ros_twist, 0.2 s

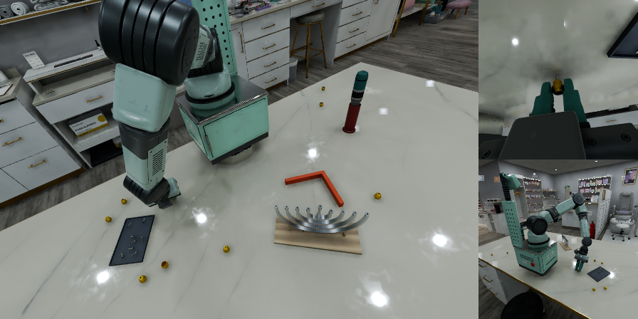R 103 -297 788, -52 8 -85, -16 -99 0, 17. Camera 637 -253 1330, -67 29 -68, 51 84 -15

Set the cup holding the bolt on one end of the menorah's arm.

twist: {linear: {x: 0.000, y: 0.001, z: 0.015}, angular: {x: 0.00, y: 0.00, z: 0.00}}
gripper: {position: 0.014}
